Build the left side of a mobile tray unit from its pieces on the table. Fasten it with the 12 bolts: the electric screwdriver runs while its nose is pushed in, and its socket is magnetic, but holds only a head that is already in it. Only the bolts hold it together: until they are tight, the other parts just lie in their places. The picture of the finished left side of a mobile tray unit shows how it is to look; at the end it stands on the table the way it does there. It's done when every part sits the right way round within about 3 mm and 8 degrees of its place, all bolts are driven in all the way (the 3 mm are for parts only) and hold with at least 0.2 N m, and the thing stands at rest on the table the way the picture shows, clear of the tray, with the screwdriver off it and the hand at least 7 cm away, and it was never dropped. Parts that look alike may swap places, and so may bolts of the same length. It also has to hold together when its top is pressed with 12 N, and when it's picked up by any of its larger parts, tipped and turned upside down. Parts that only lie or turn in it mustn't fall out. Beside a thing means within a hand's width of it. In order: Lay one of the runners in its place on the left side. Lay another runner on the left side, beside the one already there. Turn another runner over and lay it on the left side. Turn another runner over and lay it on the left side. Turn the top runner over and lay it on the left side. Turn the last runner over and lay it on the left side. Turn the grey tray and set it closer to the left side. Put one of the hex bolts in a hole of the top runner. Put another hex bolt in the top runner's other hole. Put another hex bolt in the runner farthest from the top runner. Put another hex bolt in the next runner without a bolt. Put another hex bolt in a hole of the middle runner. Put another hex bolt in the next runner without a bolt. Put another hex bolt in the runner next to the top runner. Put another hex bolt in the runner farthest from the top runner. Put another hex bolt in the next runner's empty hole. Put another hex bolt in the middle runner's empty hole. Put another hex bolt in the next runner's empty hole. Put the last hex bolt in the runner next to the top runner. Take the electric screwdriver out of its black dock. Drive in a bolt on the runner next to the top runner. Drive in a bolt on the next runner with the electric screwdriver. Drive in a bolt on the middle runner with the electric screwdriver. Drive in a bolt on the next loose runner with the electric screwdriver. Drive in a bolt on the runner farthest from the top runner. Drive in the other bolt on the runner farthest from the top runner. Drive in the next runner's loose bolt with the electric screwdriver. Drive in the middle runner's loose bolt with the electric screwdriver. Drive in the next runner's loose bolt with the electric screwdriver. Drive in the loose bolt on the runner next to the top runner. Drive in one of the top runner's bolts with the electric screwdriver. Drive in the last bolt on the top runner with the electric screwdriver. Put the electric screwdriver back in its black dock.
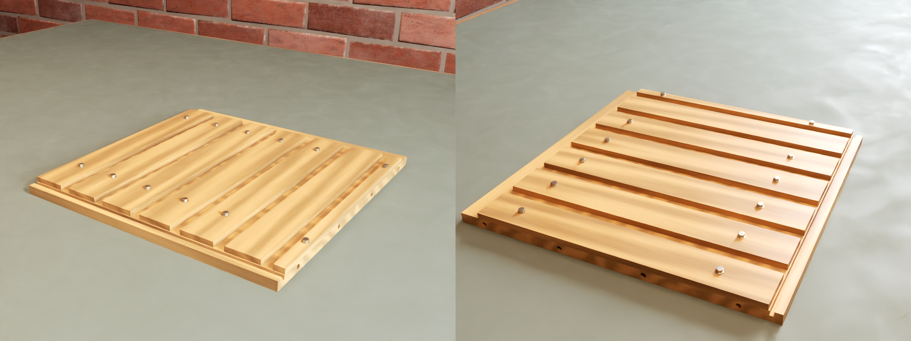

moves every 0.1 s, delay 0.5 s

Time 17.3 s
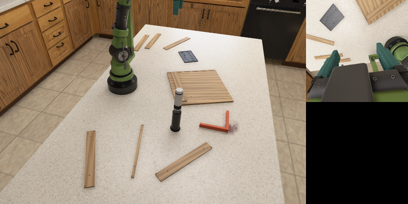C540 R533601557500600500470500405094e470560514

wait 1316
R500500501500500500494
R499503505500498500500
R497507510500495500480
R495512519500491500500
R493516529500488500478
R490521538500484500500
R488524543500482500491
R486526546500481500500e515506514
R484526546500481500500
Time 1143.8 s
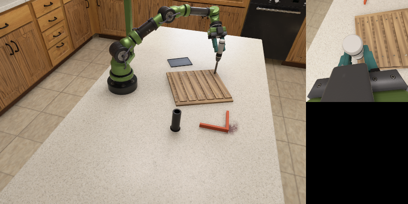C540 R595648531514570430402500481032e517600539

hold
hold
hold
hold
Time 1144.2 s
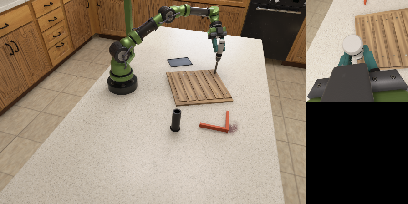C540 R595648531514570430402500481032e517599539

hold
hold
hold
hold
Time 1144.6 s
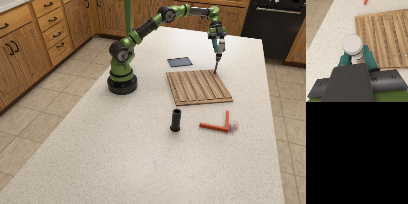C540 R595648531514569429402500480033e517599539

hold
hold
hold
hold
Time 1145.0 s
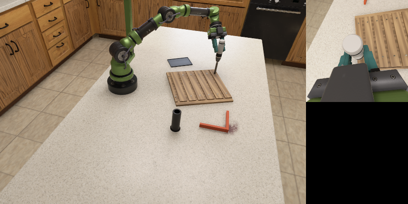C540 R595648531514569429402500481033e517600539

hold
hold
hold
hold
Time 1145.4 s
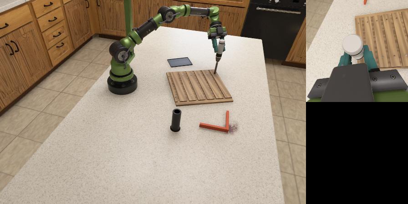C540 R595648531514569429402500481033e517600539

hold
hold
hold
hold
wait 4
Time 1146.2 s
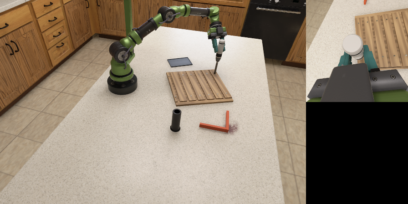C540 R595648531514569429402500481032e517600539

hold
hold
hold
hold
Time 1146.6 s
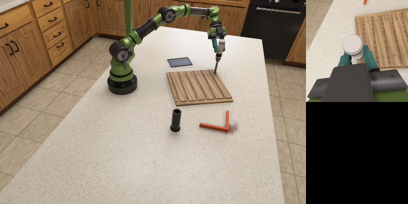C540 R595648531514569429402500481033e517600539

hold
hold
hold
hold
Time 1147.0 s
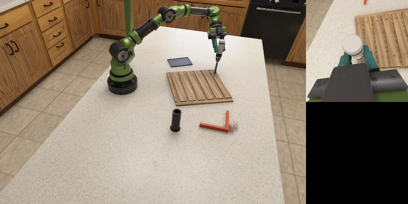C540 R595648531514569429402500481032e517600539

hold
hold
hold
hold
hold
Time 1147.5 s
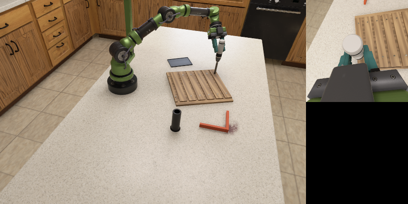C540 R595648531514569429402500481033e517600539

hold
hold
hold
hold
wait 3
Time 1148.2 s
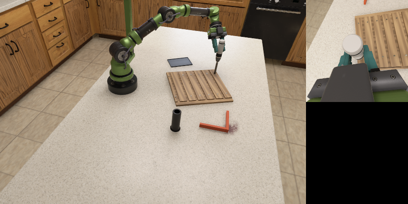C540 R595648531514569429402500481033e517600539

hold
hold
hold
hold
hold
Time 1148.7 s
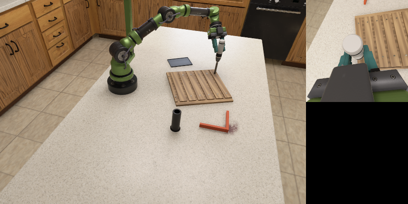C540 R595648531514569429402500481033e517600539

hold
hold
hold
hold
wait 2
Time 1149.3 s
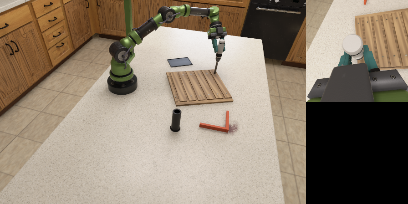C540 R595648531514569429402500481033e517600539

hold
hold
hold
hold
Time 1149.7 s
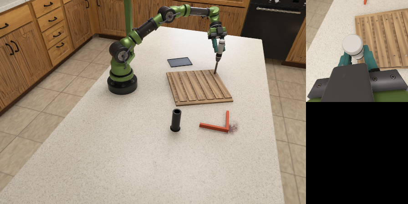C540 R595648531514569429402500481033e517600539

hold
hold
hold
hold
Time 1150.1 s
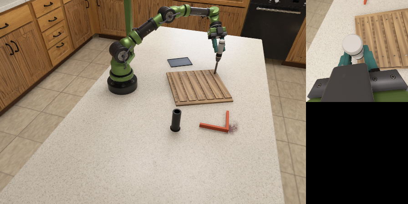C540 R595648531514569429402500481033e517600539

hold
hold
hold
hold
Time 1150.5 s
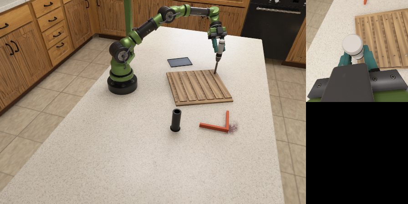C540 R595648531514569429402500481033e517600539

hold
hold
hold
hold
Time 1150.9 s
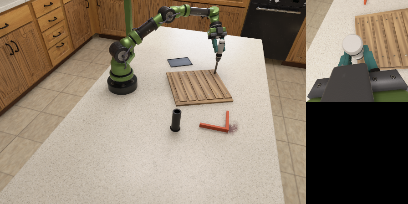C540 R595648531514569429402500481033e517600539

hold
R500504500501499500500
R500500500501498500500
R500497500501498500500
R500497500501498500500
R500496500501498500500
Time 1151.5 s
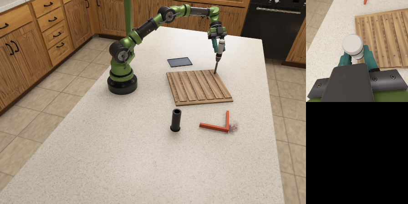C540 R595648531514569429402500481033e517600539

R500494500
R499492500
R498493500
R492493499500501500500
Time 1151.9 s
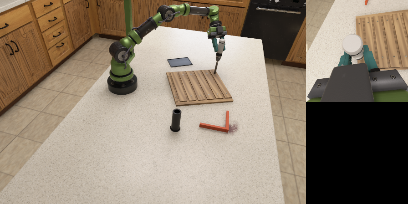C540 R595647531516570430402500478033e516597538

R484494499500502500500
R479495499499502500500
R477497498499502500500
R480499497500503500500
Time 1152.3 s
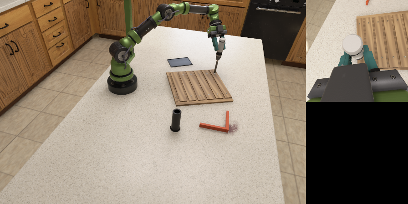C540 R595645531517570431403500477032e515596538

R486501499
R493502500e498496496
R497501500
hold
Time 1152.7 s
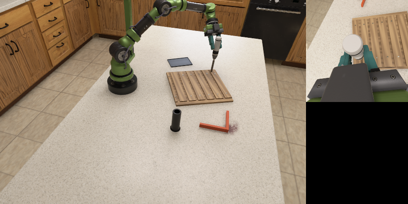C540 R587643530515570430402501479033e509588536

hold
hold
hold
hold
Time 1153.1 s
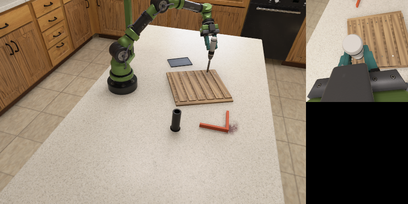C540 R583644530514570430402501481032e508585535

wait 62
R500500499
R499502498
R499504498
hold
R500502500
R500502501
hold
R500502501
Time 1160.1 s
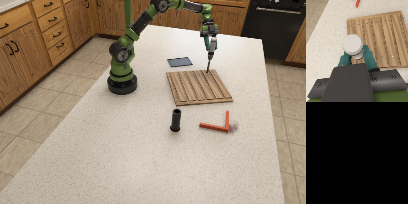C540 R582645529514570430402500481032e508585535

R500503500
R500504500
R499505501
R500505501
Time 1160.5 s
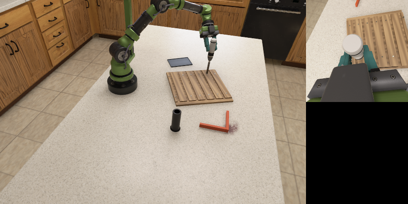C540 R582645529514570430402501481032e508585535

R500506500
hold
R500506499
R500506499
